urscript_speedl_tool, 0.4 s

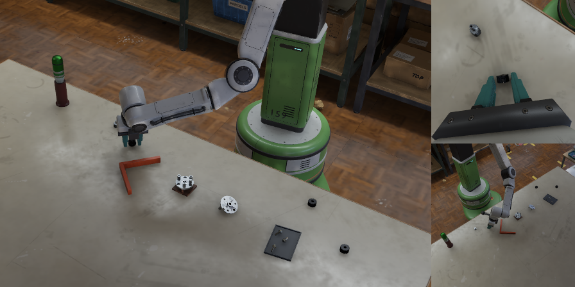R -209 1324 1635, -7 94 32, 98 0 21, 35. Base. Camera 1349, 3 63 78, 100 -5 0

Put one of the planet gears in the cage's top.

speedl(in_tool([0.026, -0.001, 0.008, -0.02, -0.99, 0.00]), a=5)
rq_move(161)
set_base([0.000, 0.000, 0.000])
